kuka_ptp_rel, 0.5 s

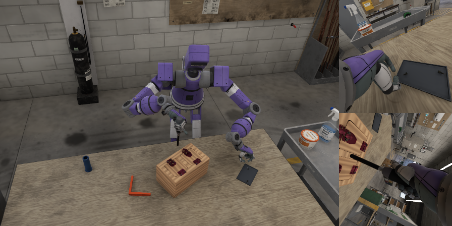R joints 83 47 -39 128 42 -63 -44, 572 -118 378, 93 -15 -32, 14 99 -7, 0, tips 65 96 78, 21 30 73, 6 27 62, -12 24 57. L joints 62 52 -54 104 22 -106 141, 485 364 36, 27 5 -96, 12 -99 -1, 7, tips 18 -31 106, 18 -63 108, 7 -44 74, -10 -40 66. Torso joints 415. Base. Camera 1588 -211 1386, -76 3 -64, 1 100 3

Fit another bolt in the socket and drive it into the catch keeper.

L: PTP_REL {A1 0.82, A2 -2.11, A3 -0.51, A4 -6.14, A5 -1.31, A6 4.02, A7 -2.17}
L: GRIP(6.9)
